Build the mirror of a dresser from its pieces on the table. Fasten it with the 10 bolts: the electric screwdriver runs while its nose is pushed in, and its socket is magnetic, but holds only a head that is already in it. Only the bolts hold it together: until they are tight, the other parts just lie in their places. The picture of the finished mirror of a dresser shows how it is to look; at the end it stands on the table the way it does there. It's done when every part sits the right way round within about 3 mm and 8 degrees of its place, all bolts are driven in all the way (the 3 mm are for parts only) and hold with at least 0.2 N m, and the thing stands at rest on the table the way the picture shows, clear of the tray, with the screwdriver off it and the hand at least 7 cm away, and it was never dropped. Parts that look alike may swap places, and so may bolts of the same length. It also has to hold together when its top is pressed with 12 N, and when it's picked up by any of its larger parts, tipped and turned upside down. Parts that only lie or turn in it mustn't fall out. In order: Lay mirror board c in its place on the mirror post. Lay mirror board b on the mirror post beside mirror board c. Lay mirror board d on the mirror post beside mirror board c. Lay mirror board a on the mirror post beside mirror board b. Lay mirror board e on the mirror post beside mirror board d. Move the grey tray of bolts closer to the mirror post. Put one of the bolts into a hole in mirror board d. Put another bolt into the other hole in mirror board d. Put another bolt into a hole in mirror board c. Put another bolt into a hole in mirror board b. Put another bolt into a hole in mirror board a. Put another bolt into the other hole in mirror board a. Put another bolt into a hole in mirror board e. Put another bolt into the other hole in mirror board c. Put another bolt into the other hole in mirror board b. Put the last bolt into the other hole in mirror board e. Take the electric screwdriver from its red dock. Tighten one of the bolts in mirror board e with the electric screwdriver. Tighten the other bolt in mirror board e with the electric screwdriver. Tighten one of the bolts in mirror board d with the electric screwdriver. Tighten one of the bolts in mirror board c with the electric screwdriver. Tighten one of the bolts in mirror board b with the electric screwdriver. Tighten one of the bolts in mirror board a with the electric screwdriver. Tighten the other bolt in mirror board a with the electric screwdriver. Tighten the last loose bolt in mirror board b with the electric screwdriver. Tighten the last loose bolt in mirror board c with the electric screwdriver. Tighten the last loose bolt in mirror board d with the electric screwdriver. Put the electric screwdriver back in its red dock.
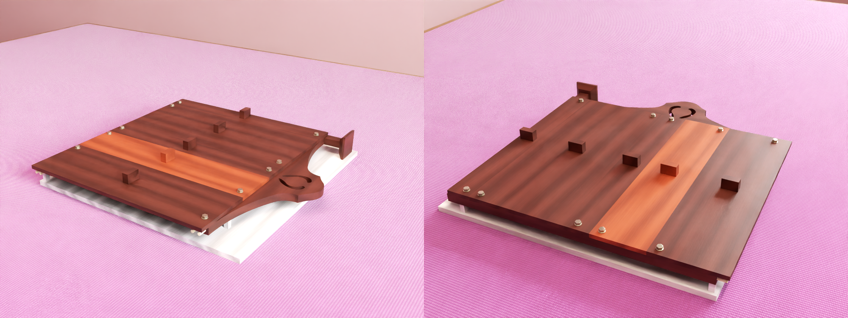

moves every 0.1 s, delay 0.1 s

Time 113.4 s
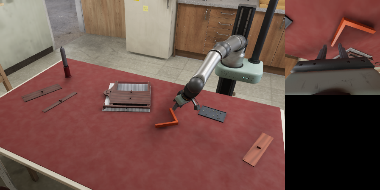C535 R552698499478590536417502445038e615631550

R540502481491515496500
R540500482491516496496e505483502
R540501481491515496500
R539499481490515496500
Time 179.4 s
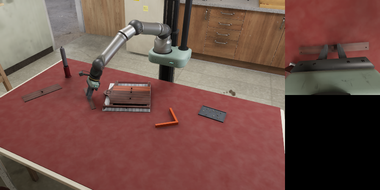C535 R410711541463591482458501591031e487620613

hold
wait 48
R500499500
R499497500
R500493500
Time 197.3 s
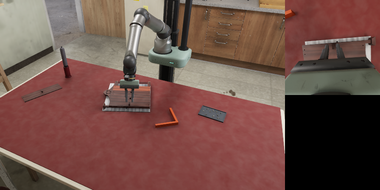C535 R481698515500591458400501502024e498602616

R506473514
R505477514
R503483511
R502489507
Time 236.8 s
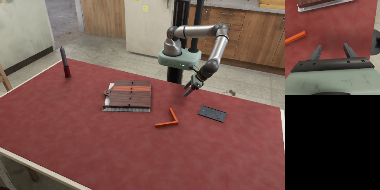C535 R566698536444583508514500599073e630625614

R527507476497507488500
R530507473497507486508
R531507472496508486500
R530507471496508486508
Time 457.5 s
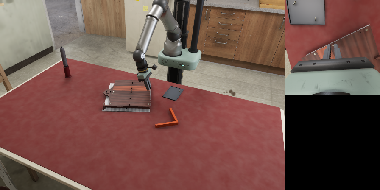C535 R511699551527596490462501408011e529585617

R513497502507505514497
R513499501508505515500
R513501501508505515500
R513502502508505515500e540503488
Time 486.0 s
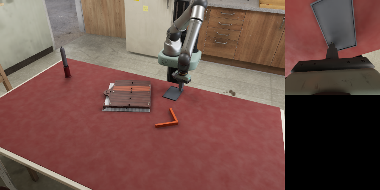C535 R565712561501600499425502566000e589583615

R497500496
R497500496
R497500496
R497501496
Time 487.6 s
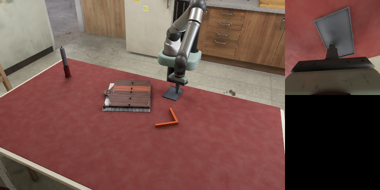C535 R559712555501600499425502566000e586586611

R501493501500500500511
R504488503500500500518
R503488504
R503490503
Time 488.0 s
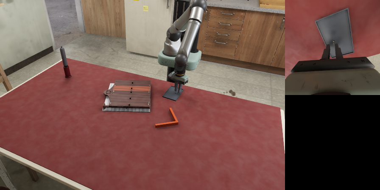C535 R560709555501600499425501566024e587585613

R501494502
hold
hold
hold
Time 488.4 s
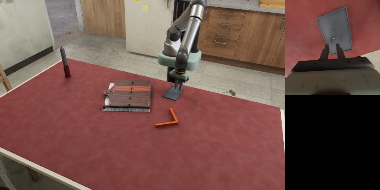C535 R560706556501600499425501566024e588583615

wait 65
R500499500501501499500
R500498500502501497503
R499498499505502495500
R499498499508503493494
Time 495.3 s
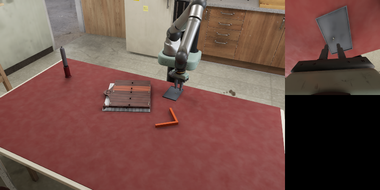C535 R560705556504600501426502567027e587583615

R499499499510503490500
R498499499511504488497
R498500499512504488500
R498500499512504488500
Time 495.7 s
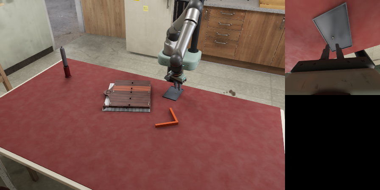C535 R560705556520597516430502572020e580587608

R498500499512505487500
R497500499512505486497
R497500499511504486507
R498501499511504486500
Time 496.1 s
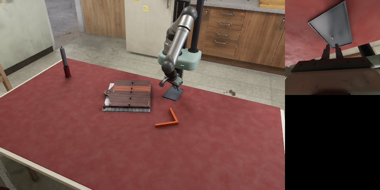C535 R559705555540586531436502577017e571595599

R498500499511504486500
R498500499511505486500
R498501499510505487500
R498503499509504488497
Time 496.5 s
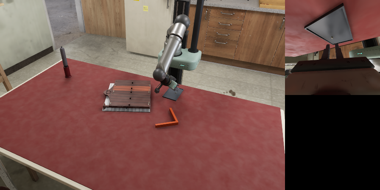C535 R558705555559570541442502581017e560605592

R499506499506503490500
R498507500504502493500
R499506500503501496500e496512495
R500506500
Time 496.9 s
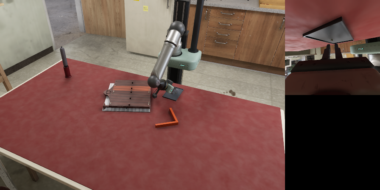C535 R557707555569557544445502584014e552614588

hold
hold
hold
hold
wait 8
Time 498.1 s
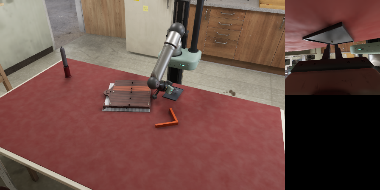C535 R557708555570557544445502584014e553616587

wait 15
R500501500500501500500
R500503500
R499504499500502500500
R499504499
R500504500
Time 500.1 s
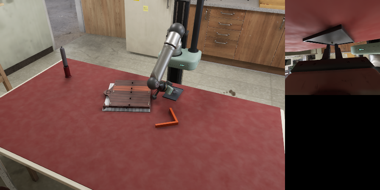C535 R557709554571557543447502585014e552617587

R501503500
hold
hold
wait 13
R500501500500500499486
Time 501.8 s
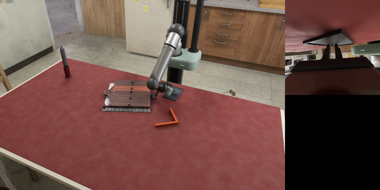C535 R557710554571557542447502585014e552617587

hold
hold
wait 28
R500499500500500501500
R500497500499500502500
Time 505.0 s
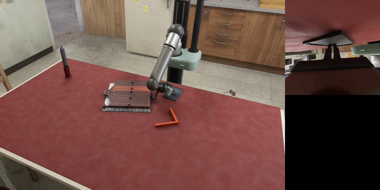C535 R557710554571556542447503585006e551618587

R499495500498500503500
R495491501497500505500
R489487503495500507500
R479483506493500510500
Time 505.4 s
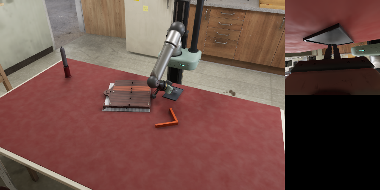C535 R556708554568561541447502585006e553614588

R470481509493500512500
R463481511493499513500e504473516
R458482512492499513500
R455484512492500513500
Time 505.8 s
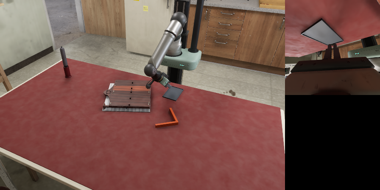C535 R543700558556576533447502585006e555601595

R454486513492500513500
R455490513492499513500e500482514
R455493513492499514500
R454496512492500514500
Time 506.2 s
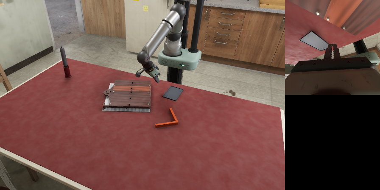C535 R523694564540589523446503584006e554591602

R452496512491500514500
R452496511491500514500
R453496512492500514500e496491510
R453497512491500514500
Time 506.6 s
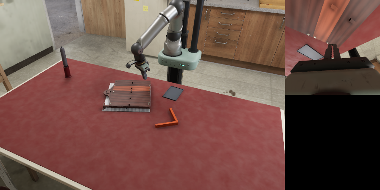C535 R502692570520597510445502584006e552585608

R454498511491499514500
R454500511492499514500
R454504511492500514500
R454508511491500514500e485499504
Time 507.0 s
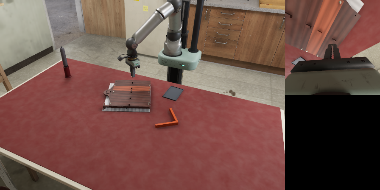C535 R481692575499600498444501583006e548582612

R456511512491500513500
R461514512492500512500
R467514510494500510500
R478514506496500507500
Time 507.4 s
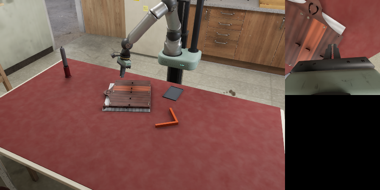C535 R462697581479597485444501583006e539582615

R488514503497500504500
R495511501
R500507500
hold
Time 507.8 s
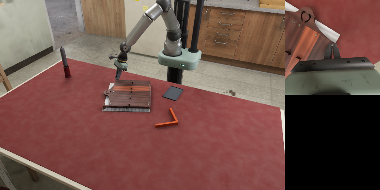C535 R455702583472594481444500583006e532583616

R500501500
hold
hold
hold
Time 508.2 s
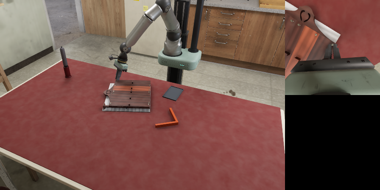C535 R455703583472594481444500583006e532584616

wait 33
R500501500
R500501500500500499500
R500502499
R500503499
R500503500
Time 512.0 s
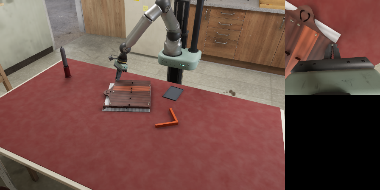C535 R455704582473594481444501583006e531584616

R499502500
hold
hold
hold
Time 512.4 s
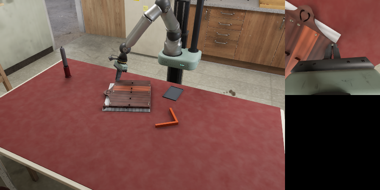C535 R455704582473594481444501583006e531584616

hold
hold
hold
hold
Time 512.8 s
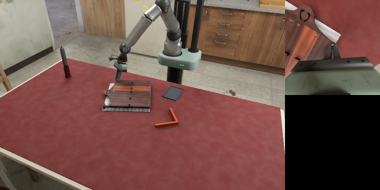C535 R455704582473594481444501583006e531584616

hold
hold
hold
hold
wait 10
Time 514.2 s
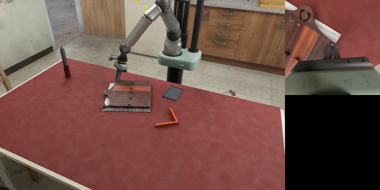C535 R455704582473594481444501583006e531584616

hold
hold
hold
hold
hold
